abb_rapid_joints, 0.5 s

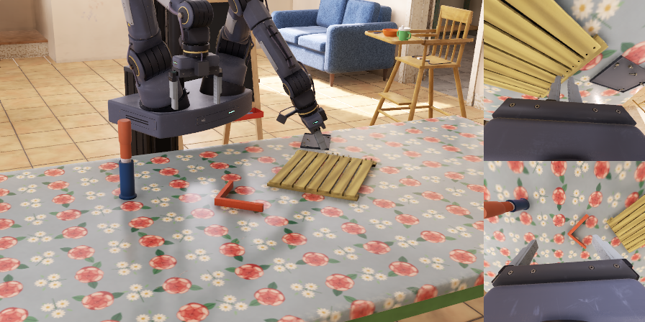R joints 16 14 2 93 -21 69 13, 433 -372 1022, 0 0 -100, 34 94 0, 110. L joints -49 71 -43 91 -5 33 82, 529 95 810, 23 36 -90, -78 62 5, 13. Torso joints 508. Base. Camera 1514 -1470 1446, -60 72 -36, 76 65 2
T_ROB_R: MoveAbsJ [16.1,14.5,2.1,92.8,-21.2,68.8,12.7], vmax, fine, tool0;
T_ROB_R: g_MoveTo 109.9;
T_ROB_L: MoveAbsJ [-49.3,70.9,-42.8,90.7,-4.9,33.1,82.1], vmax, fine, tool0;
T_ROB_L: g_MoveTo 13.2;
Set_torso [508.1];
Set_base [0.0,0.0,0.0];

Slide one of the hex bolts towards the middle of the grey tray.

T_ROB_R: g_MoveTo 110.0;
T_ROB_L: MoveAbsJ [-44.4,59.7,-41.8,97.5,4.3,38.9,86.5], vmax, fine, tool0;
T_ROB_L: g_MoveTo 23.1;
Set_base [0.1,0.1,0.0];
